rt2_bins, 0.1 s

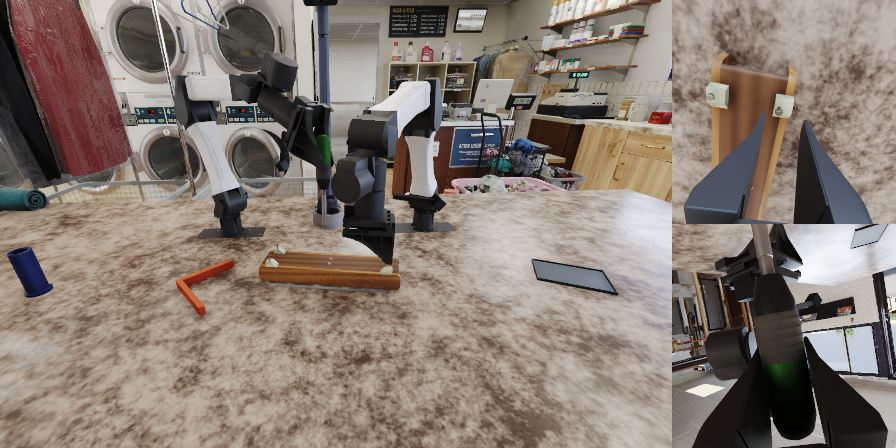R 283 -8 1022, 53 72 -45, -81 59 0, 33. L 382 120 850, 0 0 -100, 98 -19 0, 30. Camera 922 -11 1167, -91 4 -41, 5 100 -1

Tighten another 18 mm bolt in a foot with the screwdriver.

0 128 128 128 128 128 128 178 128 128 130 128 128 128 144
